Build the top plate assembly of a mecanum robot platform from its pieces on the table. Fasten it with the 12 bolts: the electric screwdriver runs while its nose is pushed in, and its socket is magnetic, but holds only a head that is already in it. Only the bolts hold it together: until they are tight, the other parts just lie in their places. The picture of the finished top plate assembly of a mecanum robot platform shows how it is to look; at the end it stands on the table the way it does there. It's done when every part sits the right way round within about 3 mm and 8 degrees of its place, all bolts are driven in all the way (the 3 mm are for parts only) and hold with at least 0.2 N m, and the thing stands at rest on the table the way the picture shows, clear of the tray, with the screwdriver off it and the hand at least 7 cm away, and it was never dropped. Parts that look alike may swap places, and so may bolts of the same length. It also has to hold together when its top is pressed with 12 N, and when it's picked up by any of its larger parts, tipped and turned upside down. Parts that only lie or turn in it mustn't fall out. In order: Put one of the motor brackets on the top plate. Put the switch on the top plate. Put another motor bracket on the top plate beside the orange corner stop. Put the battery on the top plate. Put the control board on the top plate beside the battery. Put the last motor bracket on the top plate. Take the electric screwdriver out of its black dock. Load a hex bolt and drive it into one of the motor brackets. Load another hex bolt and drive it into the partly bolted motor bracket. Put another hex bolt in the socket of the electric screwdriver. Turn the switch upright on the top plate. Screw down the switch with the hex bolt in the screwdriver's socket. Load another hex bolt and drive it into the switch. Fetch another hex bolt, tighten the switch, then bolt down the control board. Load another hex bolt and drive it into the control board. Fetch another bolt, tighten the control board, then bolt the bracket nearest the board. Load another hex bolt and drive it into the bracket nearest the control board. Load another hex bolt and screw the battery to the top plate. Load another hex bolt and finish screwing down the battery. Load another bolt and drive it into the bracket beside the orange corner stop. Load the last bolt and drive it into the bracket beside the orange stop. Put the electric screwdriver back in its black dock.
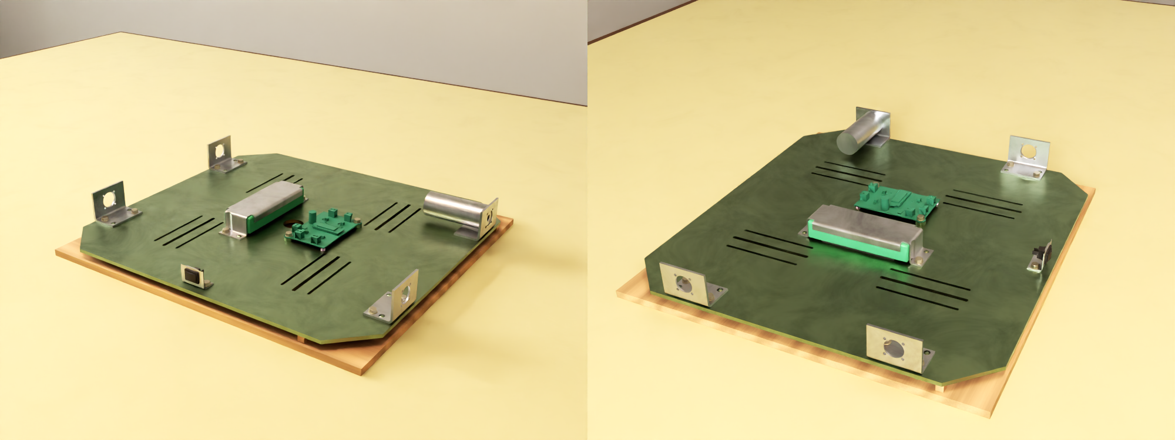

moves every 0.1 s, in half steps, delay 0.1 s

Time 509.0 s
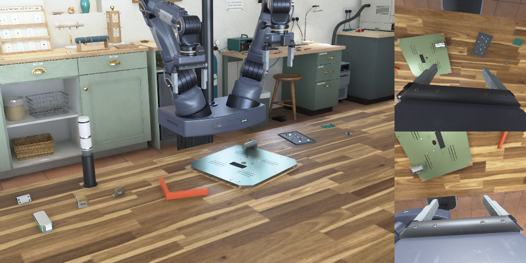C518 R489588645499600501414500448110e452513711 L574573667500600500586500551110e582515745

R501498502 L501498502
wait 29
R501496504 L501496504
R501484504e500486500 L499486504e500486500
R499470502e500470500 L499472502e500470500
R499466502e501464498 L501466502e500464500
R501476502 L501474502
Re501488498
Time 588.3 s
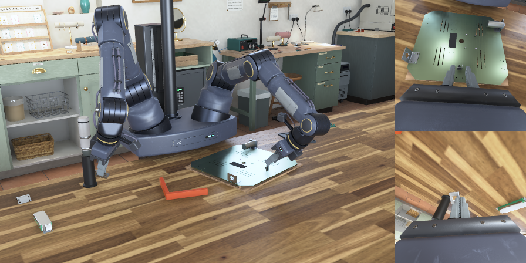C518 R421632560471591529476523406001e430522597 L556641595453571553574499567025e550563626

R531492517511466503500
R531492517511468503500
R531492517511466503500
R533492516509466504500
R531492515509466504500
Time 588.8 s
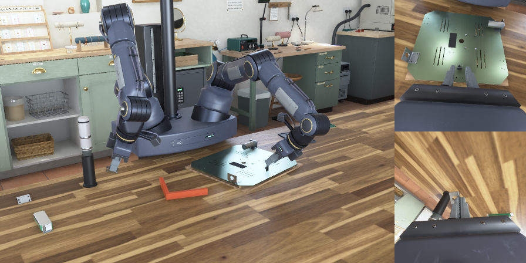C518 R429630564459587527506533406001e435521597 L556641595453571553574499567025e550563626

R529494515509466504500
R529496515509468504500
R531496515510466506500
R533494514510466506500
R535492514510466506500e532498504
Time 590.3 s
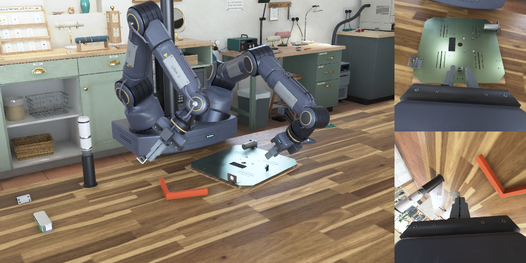C518 R456627573432573492569560460001e456521601 L556634595455572553578503562019e549558627

R536494511506466509500 L496474499485530512500
R534492512504466509500 L496472499485530512500
R534494512504466509500 L493472498484530510500
R536496511504468509500 L493474498484530510500
R536496511503466512500 L491472498484532510500
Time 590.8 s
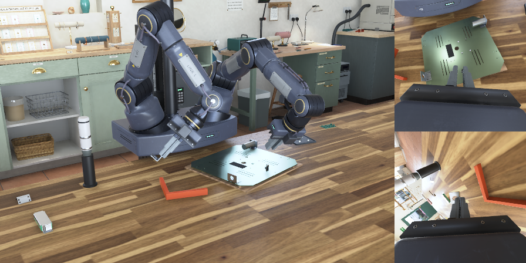C518 R466625575432568474572568487001e463521604 L555627595462575554591520536012e547552629

R534496512503468512500 L491474498484530510500
R535496514503468510500 L491474496485530512500
R539496513503466512500 L489474497485530512500e487482506
R537496513501466512500 L487476497484530510500
R537496513501466512500 L486476495484530510500
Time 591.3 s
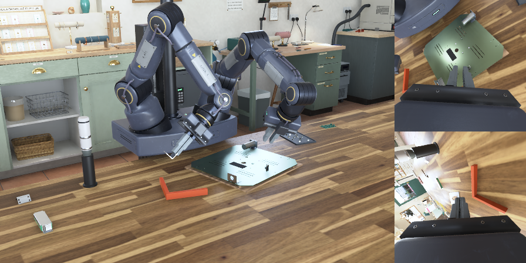C518 R477624578436562454565575511001e472523608 L552620593470579553594533504012e544546632

R537496513501466510500 L486476495485530512500
R539494513501466510500 L486476493485530512500
R539494513499466513500 L484476494484530510500
R539494513499468513500 L484476496484530510500
R537494513499468513500 L484478496484530510500
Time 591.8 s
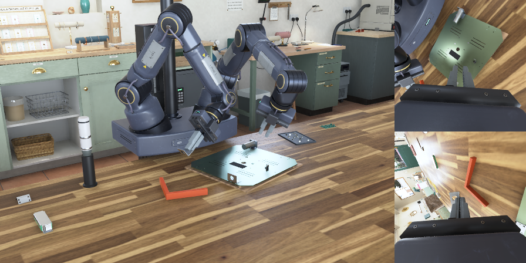C518 R487623581448556435549582531001e479524613 L548614592475584548586542472012e542539635

R539494513497466511500 L484478496485530512500
R539494513497466511500 L484478496485530512500
R541494514495466512500 L484478494484530510500
R541494514495466512500 L482480494484530510500
R541494514495468512500 L480482495484530510500
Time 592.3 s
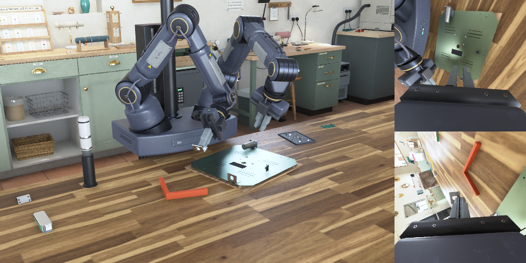C518 R499622584465548420527587541001e485525619 L544608590479588542569544442012e541534639

R540494512495468512500 L480484493485530512500
R540492512493468512500 L480486495485530512500
R539494514492466510500 L480488495484530510500
R539494514492466510500 L478488495484530510500
R539492514492466510500 L478492495485530512500
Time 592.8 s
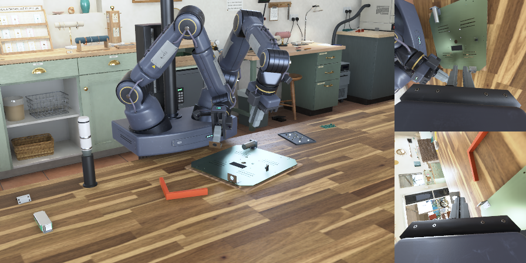C518 R510621588487541410504591541001e490526626 L539604588480592534544540419012e541529643

R539492514490468511500 L481496497485530512500
R540492516490468509500 L481504499484530510500
R540490516490470509500 L482510501486528510500e501490510
R541490516491474506500 L485518504488522509500
R542492518493480506500 L487526507491516506500
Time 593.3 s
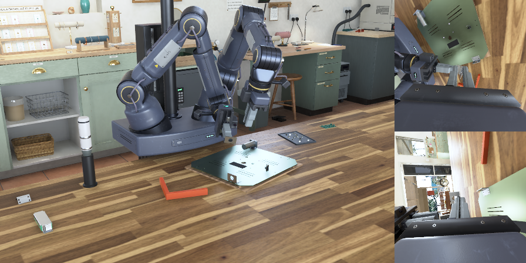C518 R522619592512533406483594531001e493527631 L534604587479594527515530406012e542526646

R533494516497488503500 L492528510
R521494511 L494520508498502501500
R509496504 L495510505
R502498501
hold
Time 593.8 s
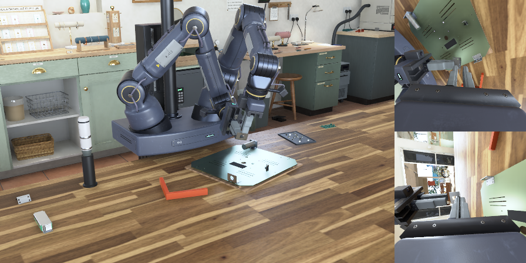C518 R530617595520530407478594526001e494527634 L532610589478594525506527404012e543525647

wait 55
L498500501
L499504502
L497510503
L493514506
L493514506
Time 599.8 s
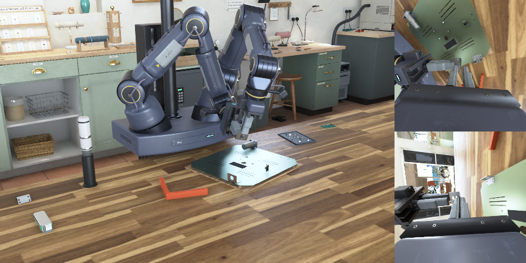C518 R530617595520530407478594526001e494527634 L532612589478594525507527404012e543526647

L495512505
L497508503
L498506501
hold
L499500502
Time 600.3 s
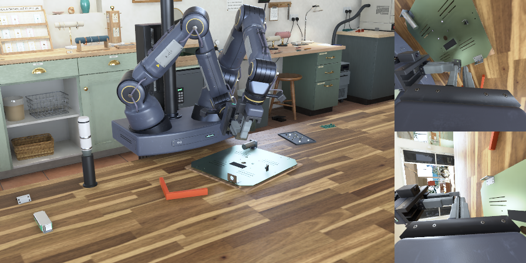C518 R530617595520530407478594526001e494527634 L531615590478594525507527404012e543526646

L499498502500500500488
hold
hold
hold
hold
hold
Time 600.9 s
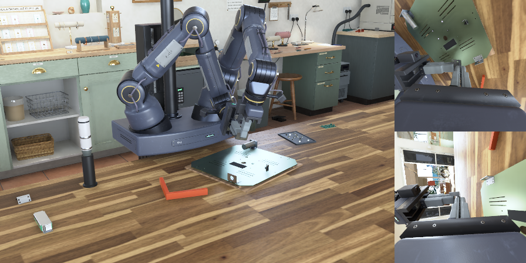C518 R530617595520530407478594526001e494527634 L531615590478594525507527404001e543526646

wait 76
R499498502500500500515
R499498502500500500511
L498500501
hold
hold
hold
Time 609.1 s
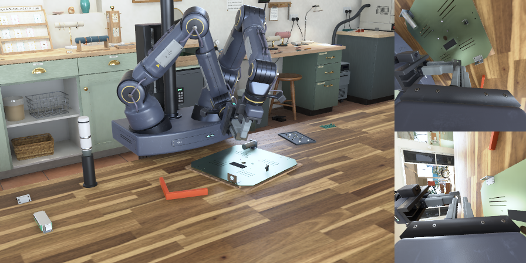C518 R530617595520530407478594526012e494527634 L531615590478594525507527404001e543526646

hold
R497496511
R492492525
R481488530505510495500
R470488527510520489500
R465492517513526486500
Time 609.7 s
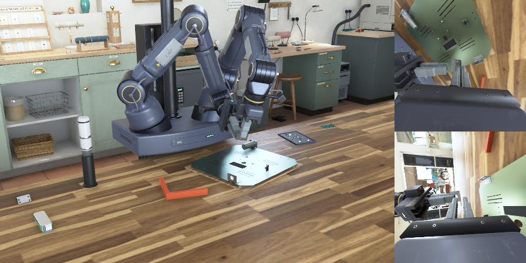C518 R527616600516532407482594529012e494526636 L531615590478594525507527404001e543526646

R465496507515530486500
R463496501514532484500
R461496502512532484500
R461498500512530484500
R460496498512532484500
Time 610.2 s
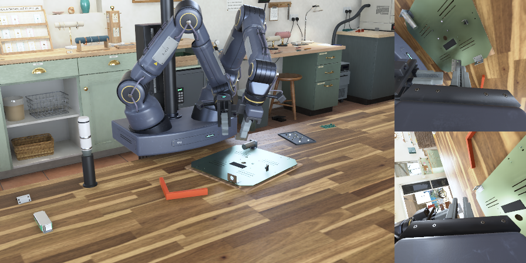C518 R517615601495543410506590543012e488522634 L531615590478594525507527404001e543526646

R458496497510532485500
R456498497510532483500
R455498495510532485500
R455498495510532485500
R453498494508534483500
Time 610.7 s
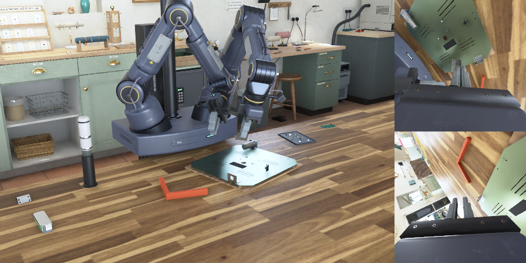C518 R506614600477555420533582546012e481518628 L531615590478594525507527404001e543526646

R453498494509534485500
R455498493509534485500
R457496493506532484500
R455496493506532484500
R454498491507534486500
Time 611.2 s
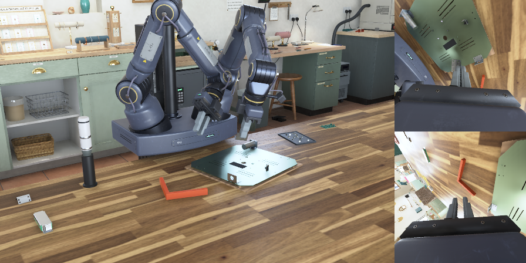C518 R493614598463565433559572537012e471514623 L531615590478594525507527404001e543526646

R454496490505534486500
R452496490505534486500
R454496491504534484500 L499498502
R456498491503534487500
R456496489503534487500 L501494502
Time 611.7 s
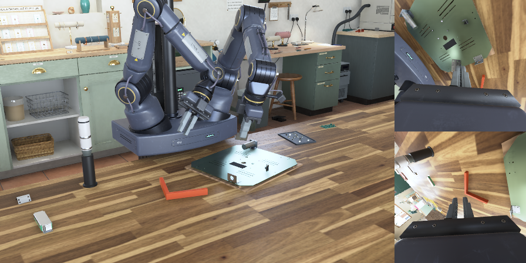C518 R480613595454574451578561518012e459511620 L531615590478594525507527404001e543526646

R456496489503534487500 L502486499
R456496489503534487500 L503474495
R456496489501534487500 L504466493498504499500
R458496490501534487500 L498468499496512499500
R456496489501536487500 L486472504493518498500
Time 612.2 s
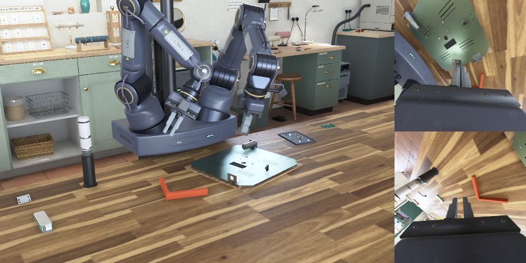C518 R468613591450581469586550491012e446508618 L532609588479595524504526403001e543525647

R456496489499534488500 L474482511493520498500
R458498490499534488500 L467494517493522498500
R458498490499536490500 L462506520491524498500
R456498491499536490500 L458512520491524498500
R458496488497534490500 L458514521491522498500
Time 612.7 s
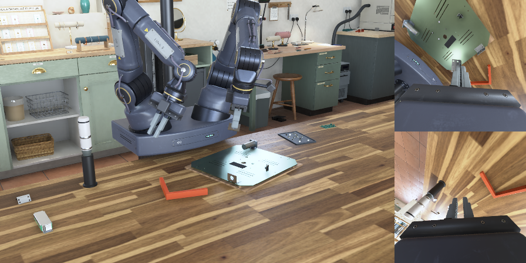C518 R456612588452586486583540462012e434507620 L523608592486597521484519403001e540521652

R459496486497534490500 L461516523491522498500
R459496484497536490500 L459520523491522498500e480490510
R457496485497536490500 L458524521491524498500
R457494487497536490500 L460526519491522498500
R460494488497536490500 L460528521491522498500
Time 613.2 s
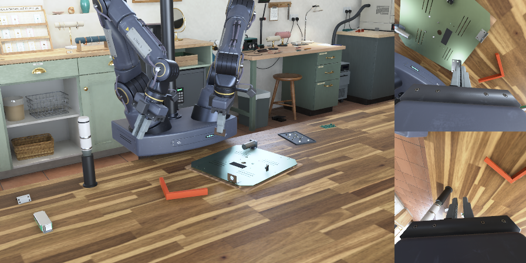C518 R444612584458591499569532435012e425507623 L512614597492598515464511407001e535518655

R460496488496536493500 L462530520491522498500
R459496486496536493500 L462532520491524498500
R459496484496534493500 L464532520491524498500
R457498487496536493500 L464536520491522498500
R460496488494536493500 L468538519491522498500
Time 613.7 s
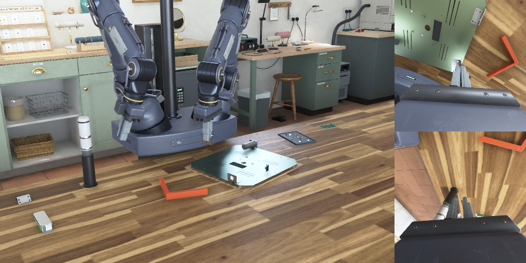C518 R432611580467594510545525414012e420507626 L502623602496600509444505417001e531517654

R459494486494536493500 L470540518491522498500
R461496487494534493500 L474538513492522500500
R459496486494536493500 L482540511494520500500
R459494484495538495500 L487540507495516497500
R461496486495536495500 L493538504496510499500
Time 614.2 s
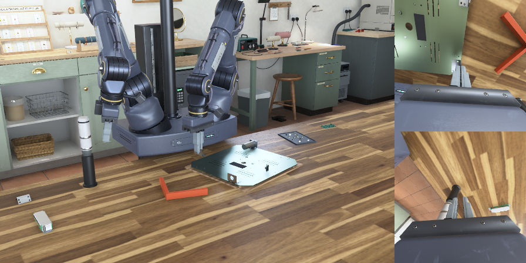C518 R421610575478596515513518402012e416507627 L495635606499600502429501430001e526519651

R461496486493534496500 L499534502
R460496484493536496500 L501530504498502501500e486512485
R459494486493536496500 L501522504
R459494486493536496500 L499516504500500500500
R459494486493536496500 L501510502
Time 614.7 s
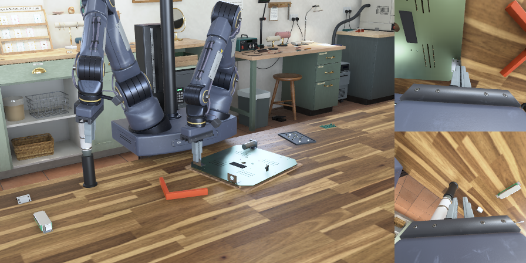C518 R410610571487598515480512403012e416508627 L494643606499600501426500432001e522523647

R460494484493536498500 L502506501
R460494484493536498500
R460496484491534498500
R460496484491534498500 L501500502
R459494484491536498500
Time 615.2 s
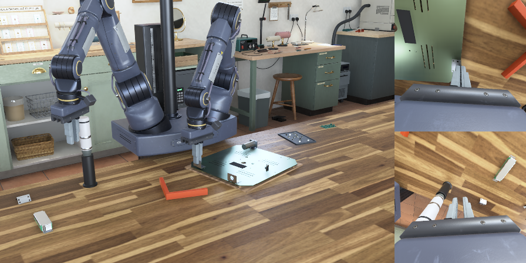C518 R398609566495599511448507415012e415509624 L494644606499600501426500432001e522524646

R458494482491538498500
R460494484491536498500
R461494486491534498500
R459492484491532498500
R456492483492528500500
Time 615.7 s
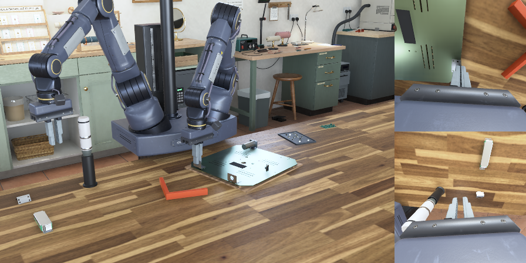C518 R387608560499600504422502437012e415510621 L494645606499600501426500432001e522524645

R453494486494522502500
R460496490496512501500
R474496495498504501500
R489498499
R496498501
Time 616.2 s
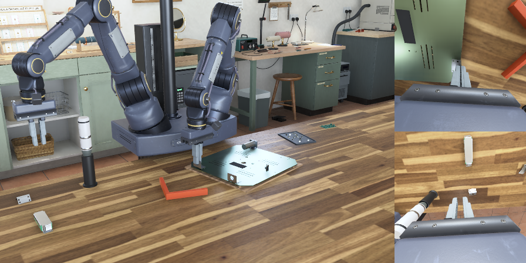C518 R377607557499600501414500448012e414512616 L494645606499600501426500432001e522524645

hold
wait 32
L501502502
hold
L501502502
hold
